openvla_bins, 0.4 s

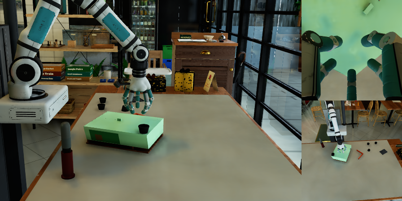R -58 35 1458, -4 94 33, 53 -25 81, 62, tips 0 -39 146, 37 -12 147, 23 32 146, -23 31 147, -37 -12 146. Base. Camera 573, 2 -96 -27

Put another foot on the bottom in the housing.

114 117 196 136 154 140 101 128 128 128 128 128 128 128 128 128 128 128 128 128 128 128 128 128 128
